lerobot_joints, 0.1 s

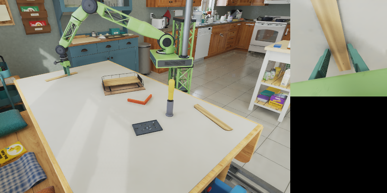R joints 4 62 83 0 35 -42, 991 -58 6, 0 -1 -100, 63 -78 1, 52. Torso joints 688. Base. Camera 453 1615 600, -11 -88 -47, -99 13 -1
{"j1.pos": 3.5, "j2.pos": 61.5, "j3.pos": 83.1, "j4.pos": 0.0, "j5.pos": 35.4, "j6.pos": -41.9, "grip.pos": 50, "t1.pos": 687.7, "forward.pos": 0.0, "left.pos": 0.0, "turn_left.pos": 0.0}

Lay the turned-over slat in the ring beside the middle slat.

{"j1.pos": 3.5, "j2.pos": 61.6, "j3.pos": 83.0, "j4.pos": 0.0, "j5.pos": 35.3, "j6.pos": -41.9, "grip.pos": 11, "t1.pos": 687.7, "forward.pos": 0.0, "left.pos": 0.0, "turn_left.pos": 0.0}
